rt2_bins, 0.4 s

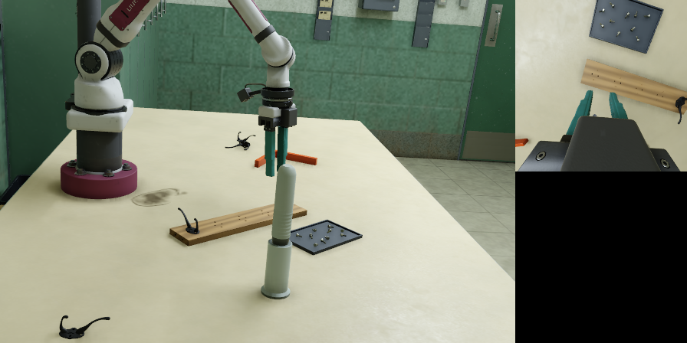R 390 -108 860, 6 -3 -100, -66 -75 -1, 30. Camera 238 -1351 1252, 9 95 -31, 99 -7 8

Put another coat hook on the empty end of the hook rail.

0 152 196 130 129 128 147 160
